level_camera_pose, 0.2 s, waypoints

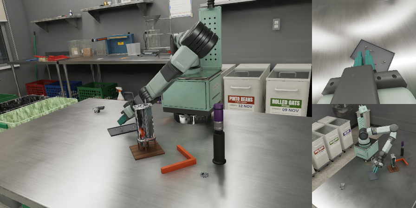R -201 421 1136, -66 63 42, 53 -1 85, 11. Camera 480, -3 29 96, 100 9 0
R450605534434563542553499585011

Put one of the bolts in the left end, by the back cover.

R448610535434563542554500584011
